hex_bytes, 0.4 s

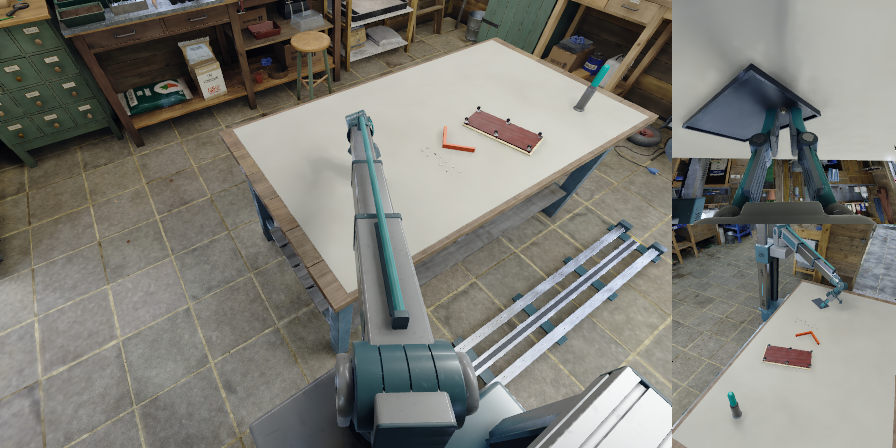R 156 880 886, 36 86 -36, 71 0 70, 10. Base. Camera 902, 0 79 61, 100 0 0

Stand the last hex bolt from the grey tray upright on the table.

800800800800800800FF9800800800
